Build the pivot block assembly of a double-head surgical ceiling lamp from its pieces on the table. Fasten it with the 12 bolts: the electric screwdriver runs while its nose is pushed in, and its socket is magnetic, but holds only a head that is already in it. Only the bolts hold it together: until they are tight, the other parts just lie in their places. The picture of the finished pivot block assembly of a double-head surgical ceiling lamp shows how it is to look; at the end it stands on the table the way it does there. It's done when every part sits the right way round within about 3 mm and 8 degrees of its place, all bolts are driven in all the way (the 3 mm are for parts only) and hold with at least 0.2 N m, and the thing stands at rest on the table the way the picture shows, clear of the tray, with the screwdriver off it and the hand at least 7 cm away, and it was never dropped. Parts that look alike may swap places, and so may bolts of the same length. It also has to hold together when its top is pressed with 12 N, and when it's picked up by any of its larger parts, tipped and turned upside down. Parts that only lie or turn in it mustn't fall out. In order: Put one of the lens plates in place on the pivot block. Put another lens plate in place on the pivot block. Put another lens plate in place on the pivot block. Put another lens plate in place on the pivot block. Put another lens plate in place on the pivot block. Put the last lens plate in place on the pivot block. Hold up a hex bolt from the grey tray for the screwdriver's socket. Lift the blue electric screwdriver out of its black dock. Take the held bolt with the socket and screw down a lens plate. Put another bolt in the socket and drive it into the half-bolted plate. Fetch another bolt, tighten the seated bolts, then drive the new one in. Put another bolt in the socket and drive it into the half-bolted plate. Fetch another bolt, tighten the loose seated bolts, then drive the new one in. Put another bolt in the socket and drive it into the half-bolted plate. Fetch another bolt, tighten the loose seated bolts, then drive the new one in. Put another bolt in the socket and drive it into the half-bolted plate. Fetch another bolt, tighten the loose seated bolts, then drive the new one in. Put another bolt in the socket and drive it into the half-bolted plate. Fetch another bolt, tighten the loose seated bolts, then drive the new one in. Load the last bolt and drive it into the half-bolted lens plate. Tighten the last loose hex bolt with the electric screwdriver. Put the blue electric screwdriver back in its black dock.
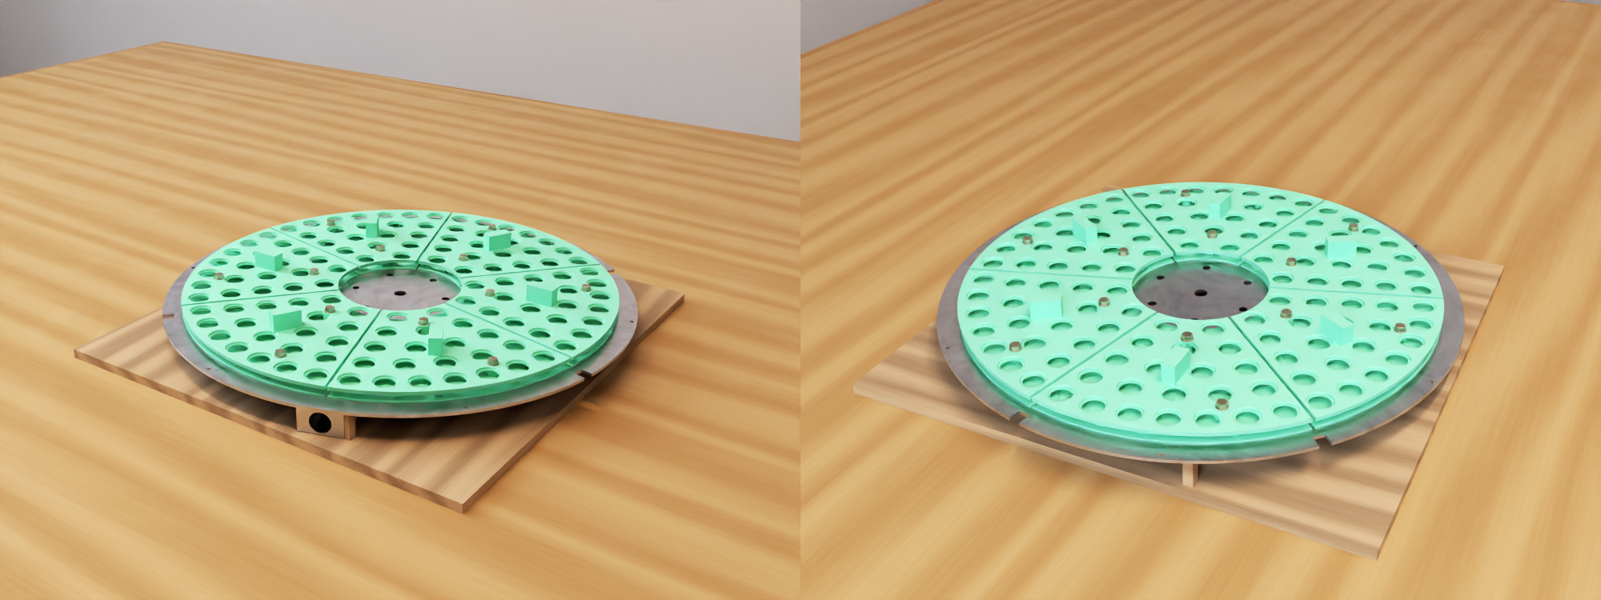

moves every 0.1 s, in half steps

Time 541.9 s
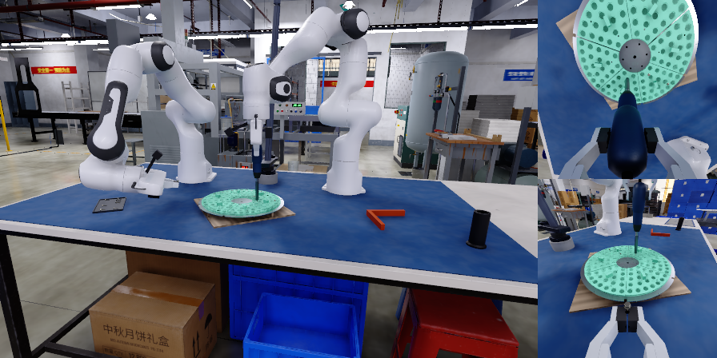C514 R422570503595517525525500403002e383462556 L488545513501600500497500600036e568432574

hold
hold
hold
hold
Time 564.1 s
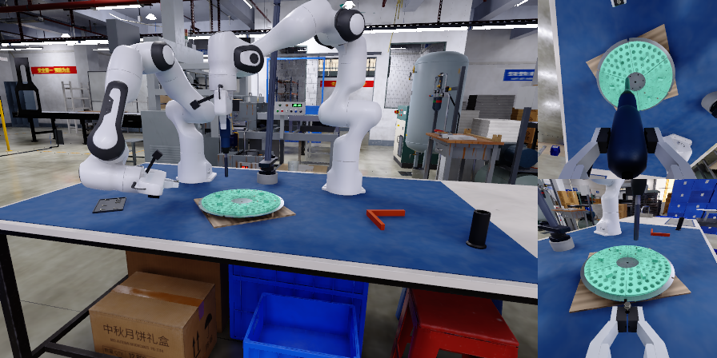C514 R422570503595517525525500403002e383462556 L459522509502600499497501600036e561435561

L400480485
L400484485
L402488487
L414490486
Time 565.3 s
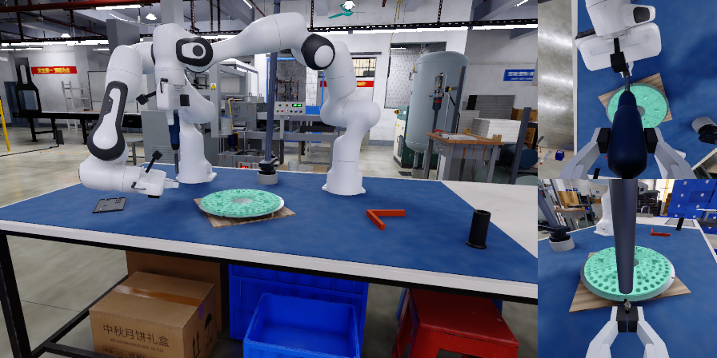C514 R422570503595517525525500403002e383462556 L421519504501600499497501600036e535456540

hold
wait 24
L502502500
L502506500
L500510500
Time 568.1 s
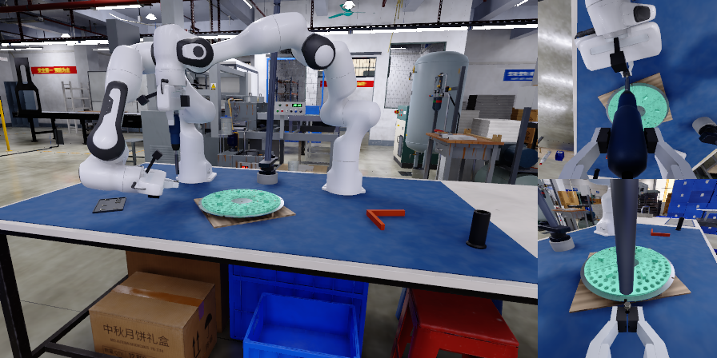C514 R422570503595517525525500403002e383462556 L421520504501600499497501600036e535456540

L500510500
L500510500
L500508498
L502510500
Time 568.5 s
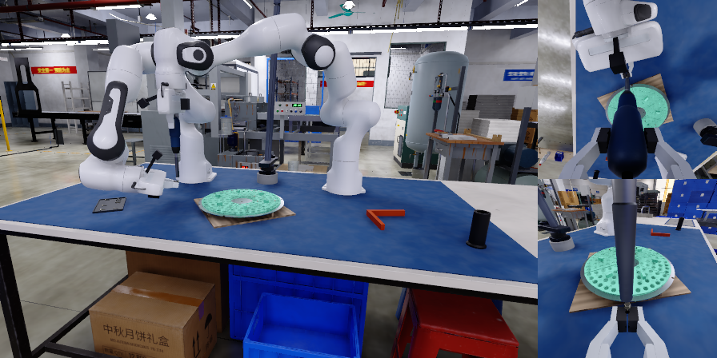C514 R422570503595517525525500403002e383462556 L421523503501600499497501600036e535456539

L502510500
L500506500
L500504500
L500504500
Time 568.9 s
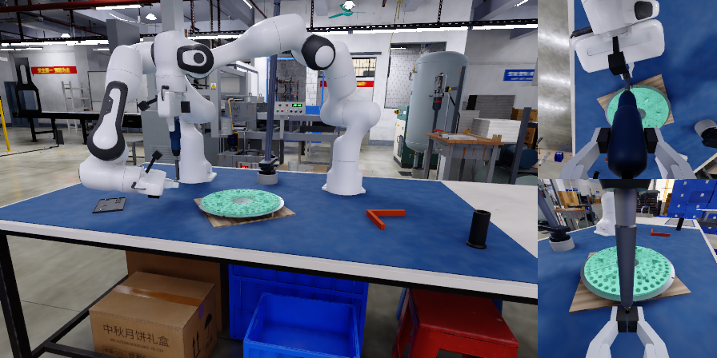C514 R422570503595517525525500403002e383462556 L421525504501600499497501600036e535456539

L500504500
L500504498
L500506500
L500508500
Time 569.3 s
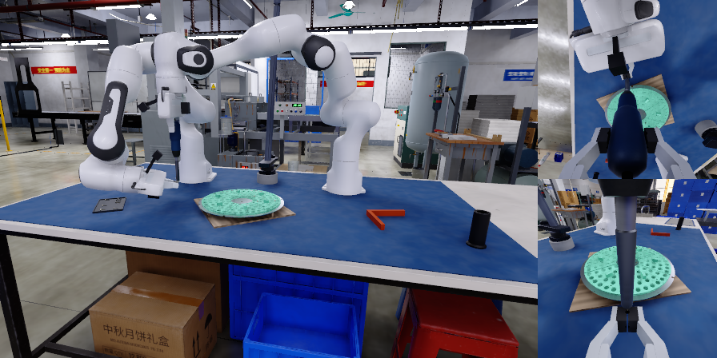C514 R422570503595517525525500403002e383462556 L421525503501600499497501600036e535457539

L500508500e502504491
L500510500
L500510500
L500510500
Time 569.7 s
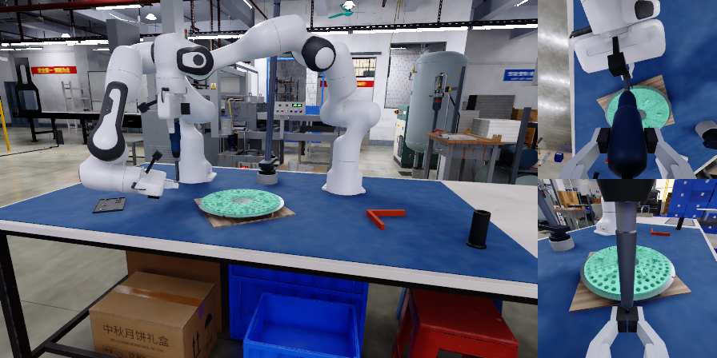C514 R422570503595517525525500403002e383462556 L421526503501600499497501600036e535457538

R500496500 L500512500
hold
hold
L500504500500496500500
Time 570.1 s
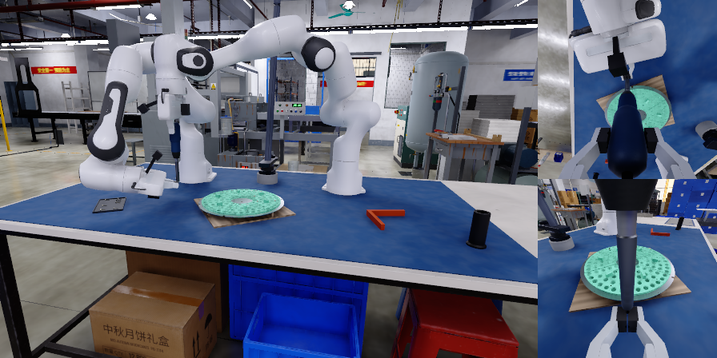C514 R422570503595517525525500403001e383462556 L421526503501600499497501600036e535457538

L500502500500490500500
L500502500500484500500
L502502500500480500500
L500504500500486500500
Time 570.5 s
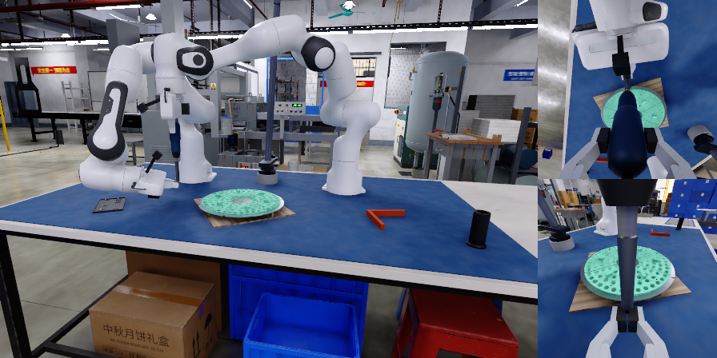C514 R422570503595517525525500403002e383462556 L421526503501600500486500599036e535457538

R500498500500500500514 L500504502
R500500500500500500512
hold
hold
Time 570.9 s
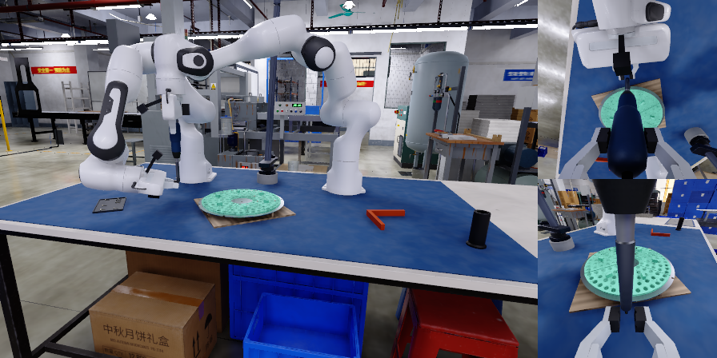C514 R422570503595517525526500403014e383462556 L421527503501600500484500599036e535457538

hold
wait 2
L500496500
hold
L500490500500502500500
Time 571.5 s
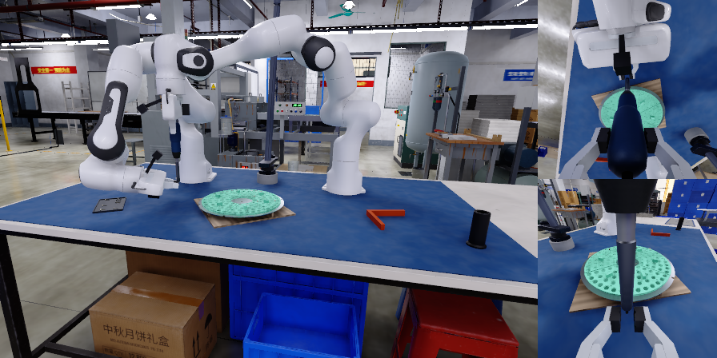C514 R422570503595517525525500403014e383462556 L421526503501600500484501599036e535457538

L500486500500506500500
L500480500500508500500
L500480500500510500500
L500480500500508500500
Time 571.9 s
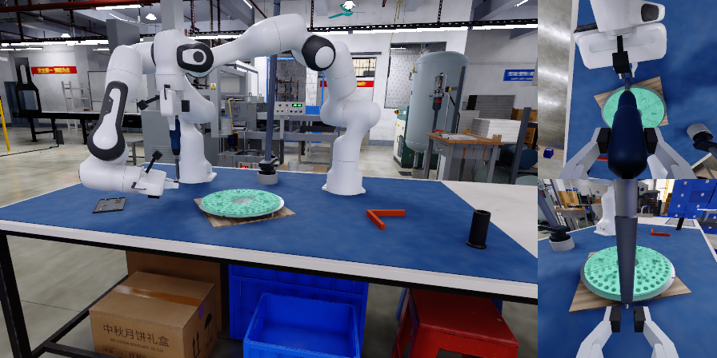C514 R422570503595517525525500403014e383462556 L421523503501600500490500599036e535457539

L500484500500508500500
L500488500500510500500
L500490500500510500500
L500492500
